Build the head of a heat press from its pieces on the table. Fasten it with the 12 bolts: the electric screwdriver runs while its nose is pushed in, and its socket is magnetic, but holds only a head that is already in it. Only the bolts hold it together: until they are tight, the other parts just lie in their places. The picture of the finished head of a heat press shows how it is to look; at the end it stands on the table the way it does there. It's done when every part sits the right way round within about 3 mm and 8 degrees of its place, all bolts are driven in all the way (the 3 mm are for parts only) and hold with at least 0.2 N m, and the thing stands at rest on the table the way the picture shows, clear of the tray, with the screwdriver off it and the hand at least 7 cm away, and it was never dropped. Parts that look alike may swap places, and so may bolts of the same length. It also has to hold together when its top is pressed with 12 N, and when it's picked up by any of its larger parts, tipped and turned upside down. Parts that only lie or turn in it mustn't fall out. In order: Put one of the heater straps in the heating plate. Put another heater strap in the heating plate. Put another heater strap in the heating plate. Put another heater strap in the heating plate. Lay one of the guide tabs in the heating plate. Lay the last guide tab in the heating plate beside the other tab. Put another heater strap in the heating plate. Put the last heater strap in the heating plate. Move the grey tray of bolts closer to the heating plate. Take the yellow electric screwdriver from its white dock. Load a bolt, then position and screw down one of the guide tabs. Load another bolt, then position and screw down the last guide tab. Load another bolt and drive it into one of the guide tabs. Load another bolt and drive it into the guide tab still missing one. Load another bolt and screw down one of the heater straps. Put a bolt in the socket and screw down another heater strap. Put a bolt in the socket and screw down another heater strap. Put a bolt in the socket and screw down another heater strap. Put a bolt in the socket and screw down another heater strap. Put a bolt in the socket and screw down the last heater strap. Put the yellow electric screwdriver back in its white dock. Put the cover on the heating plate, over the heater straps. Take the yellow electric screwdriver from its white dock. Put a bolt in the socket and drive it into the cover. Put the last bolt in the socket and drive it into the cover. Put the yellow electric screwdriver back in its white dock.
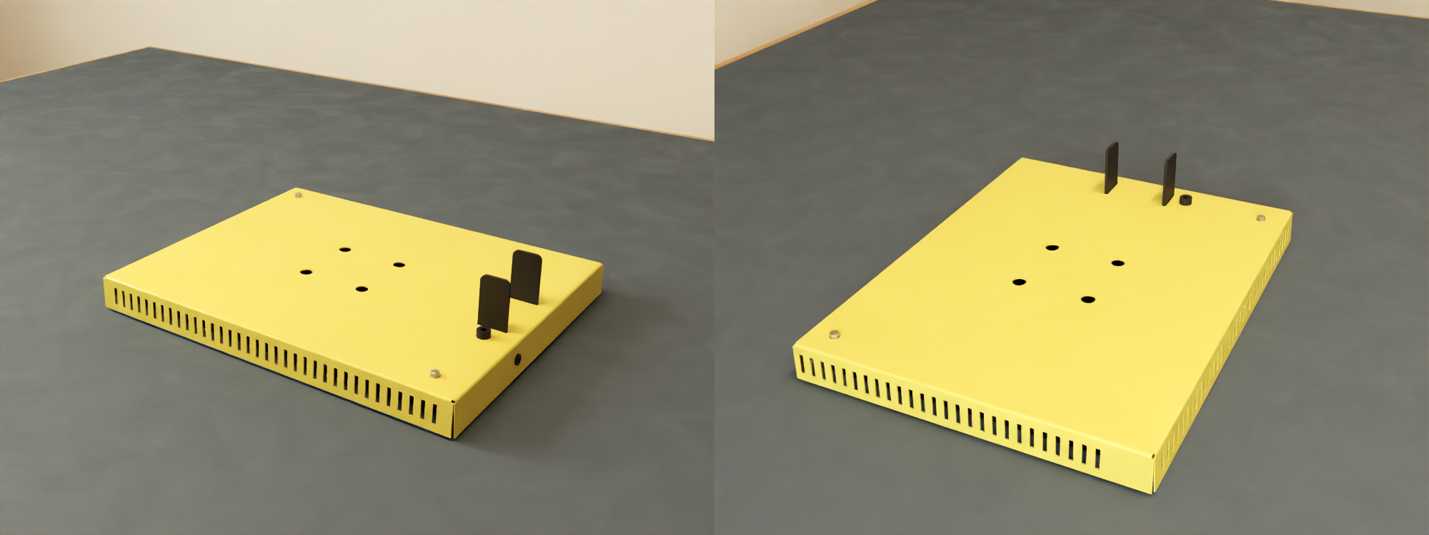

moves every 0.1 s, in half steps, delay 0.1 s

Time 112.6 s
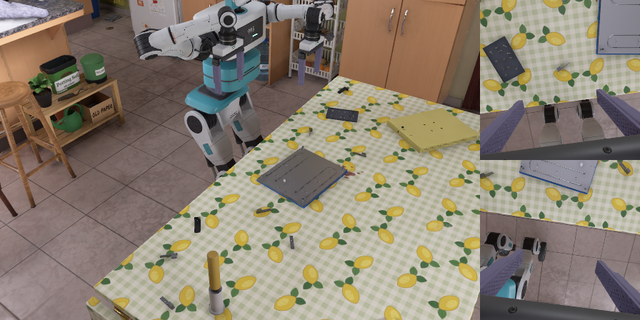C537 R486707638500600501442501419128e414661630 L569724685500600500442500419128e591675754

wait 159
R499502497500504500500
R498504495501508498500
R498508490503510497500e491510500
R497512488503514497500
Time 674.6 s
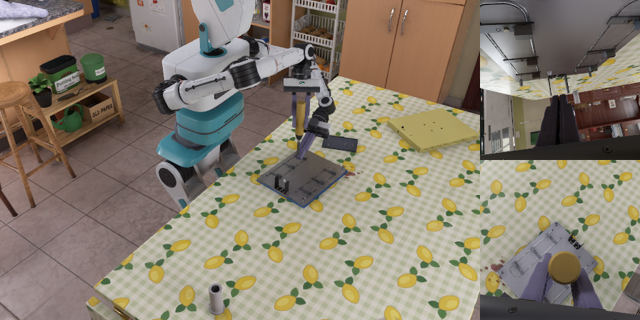C537 R551728595498591459400501509031e500661570 L552765599450541424583497444002e568720721

hold
R500502500502494501500
R502502501502476501500e491492490
R504500502500460500500
R504500502500452500500
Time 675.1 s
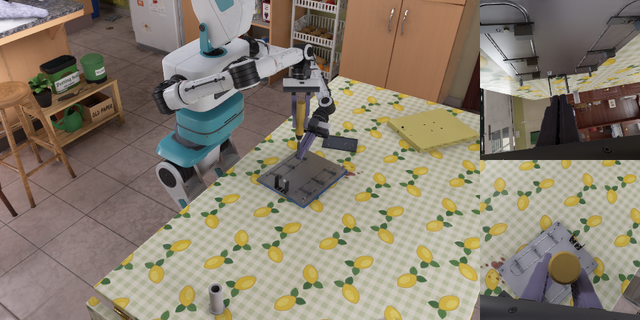C537 R551728595501591459400501501031e500660569 L552765599450541424583497444001e568720721

R506502501500452500500
R506502501501454503500
R504502502501460503500
R501502503500476500500
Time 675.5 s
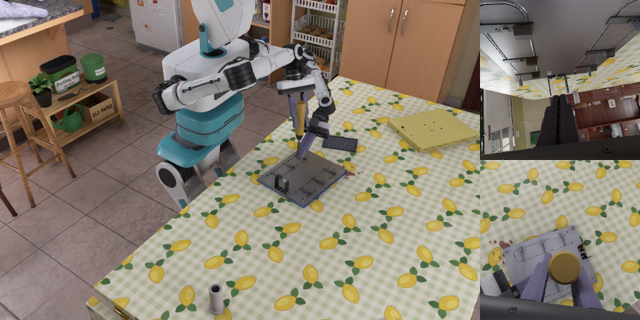C537 R552728595515591461406501465031e496658563 L552765599450541424583497444001e568720721

hold
hold
hold
hold
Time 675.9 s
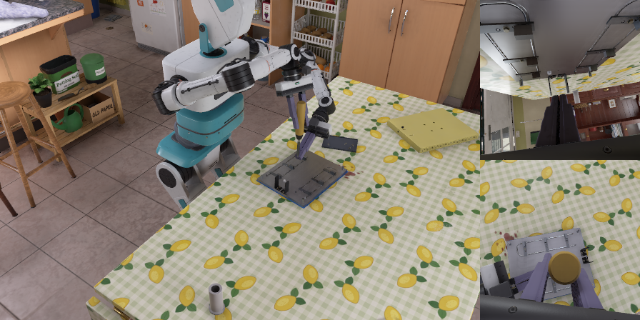C537 R553728596519591463411501455031e495658561 L552765599450541424583497444002e568720721

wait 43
L500508500
L502524501501500498500
L513534515509500491500
L531528534517502481500
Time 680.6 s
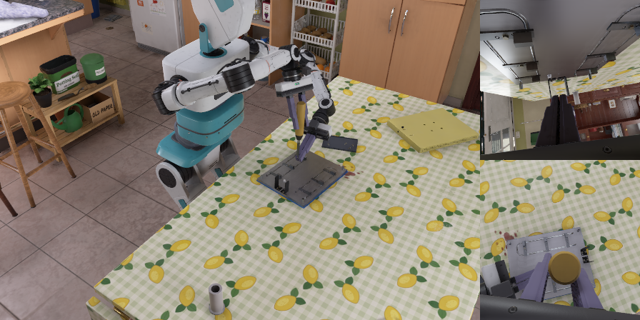C537 R552729596519591463410501455031e496659561 L552768599451542424583496444002e568721721

L552522551526504470500
L568520563532508462500
L578518572538510460500
L580516577540510459500e512448503
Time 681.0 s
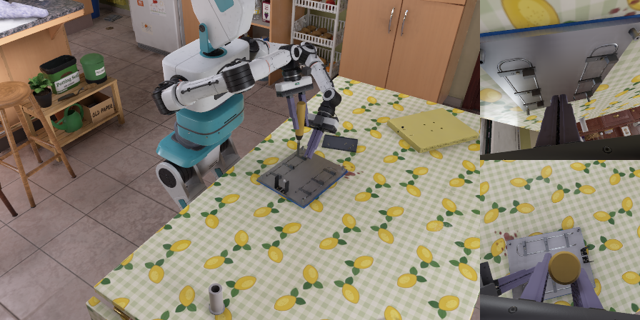C537 R552729596519591463410501456031e495659561 L565773610461567436578488439002e570713723

L579514579541510457500
L576512575542512460500
L574510575543512462500
L574508575545514463500
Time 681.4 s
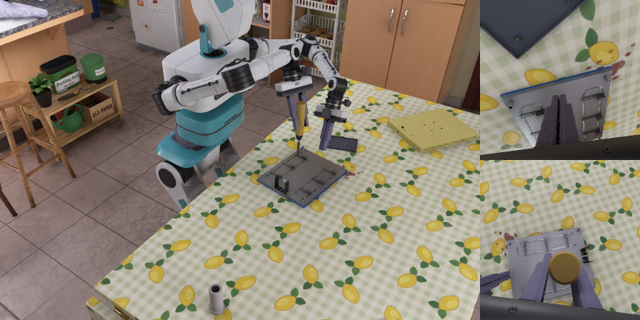C537 R552728596519591463410501456031e495659561 L582775627482591463569484429002e572704723

L574506575547516464500
L573506578548514466500
L563512570542512470500e513486471
L551526553534512478500
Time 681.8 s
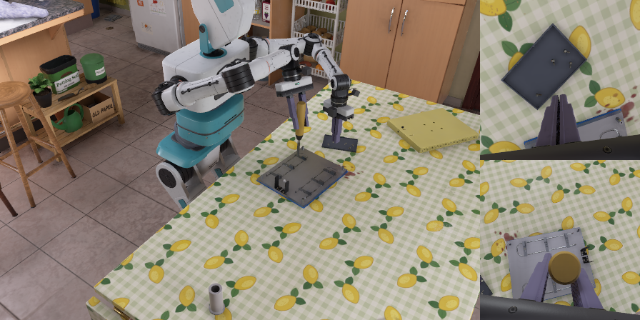C537 R553728596519591463410501456031e495659561 L598777643505600495558493419002e574700719

L533534534524508486500
L515536515
L506528507
L501512503501502498500
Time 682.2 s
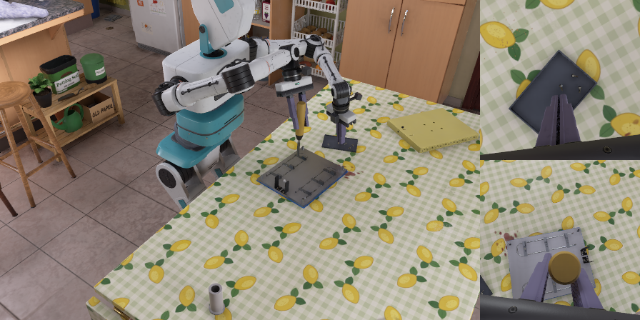C537 R553728596519591463410501456031e495659561 L605784649514599509554500416002e576701714

L500502500
L498500499500500500500
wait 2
L499500497
L499504497
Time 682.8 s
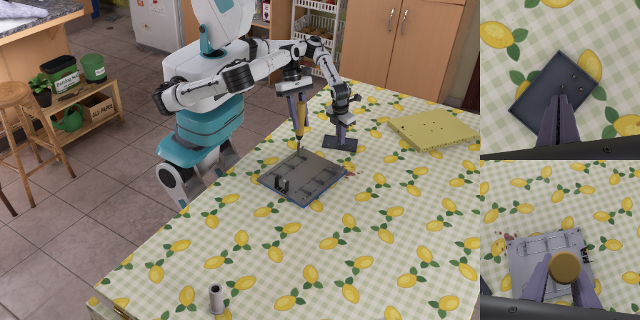C537 R553728596519591463410501456031e495659561 L605785649514599509553500415002e576702714

L501508498
L501508498
L501506498500500500515
L500504500500500500508
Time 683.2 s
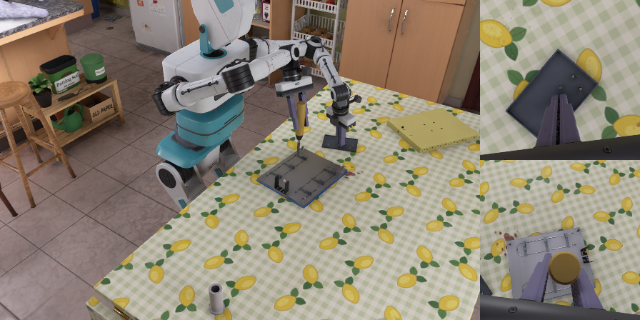C537 R553728596519591463410501456031e495659561 L605786649514599509553500415002e576702713

hold
hold
hold
hold
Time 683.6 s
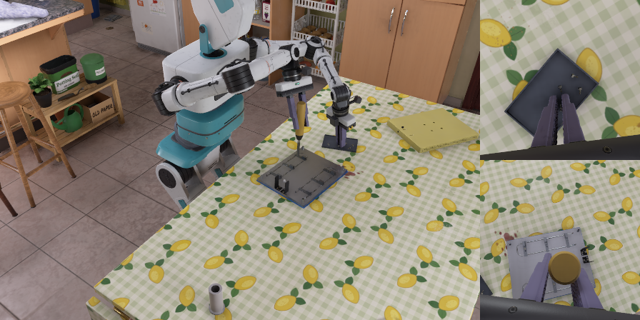C537 R552728596519591463410501456031e495659561 L605786649514599509553500415009e576702713

hold
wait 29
L500492500
L501476498501500498500
L500462500502498496503
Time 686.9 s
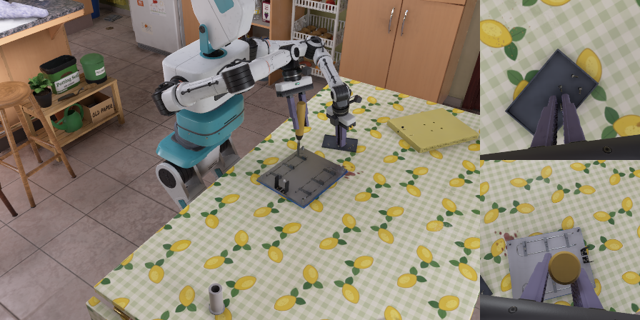C537 R553728596519591463410501456031e495659561 L605785649515599509553500415009e576702713

L499458502506496492503
L499472502507496490503
L499500502506498492503
L501522503504500495503
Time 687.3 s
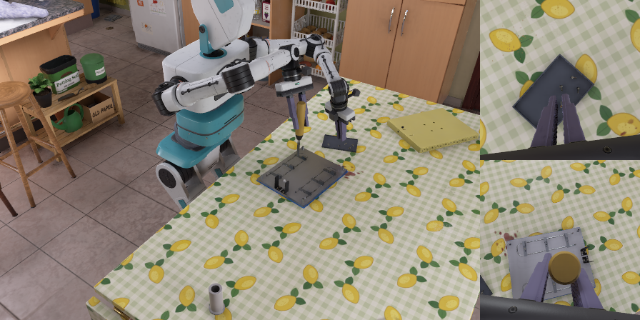C537 R552728596519591463410501456031e495659561 L605778649520597513555499417012e576700713

L502532501503500499496
L502528501
L500514500
hold
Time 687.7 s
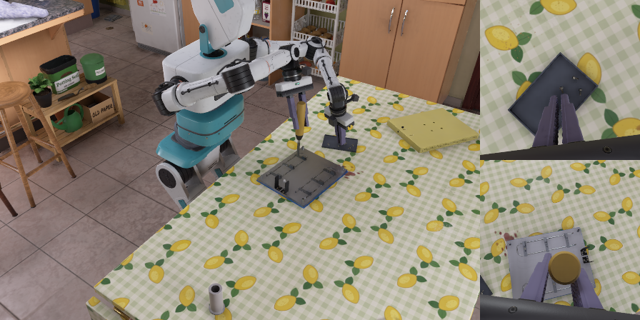C537 R553728596519591463410501456031e495659561 L605784649521597515555501417007e577702711

hold
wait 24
L500506500e501494498
L500512500
L500512500
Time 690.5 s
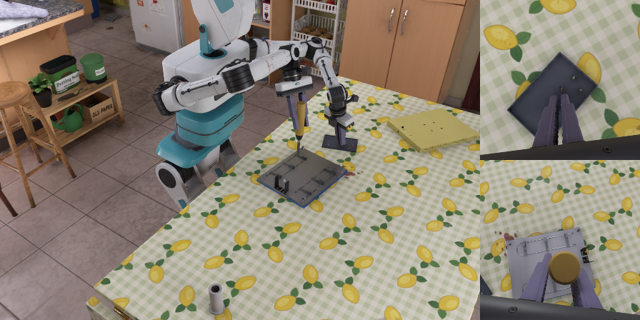C537 R553728596519591463410501456031e495659561 L605785649521597514555500417007e577702711

L500510500
L500506500
hold
hold
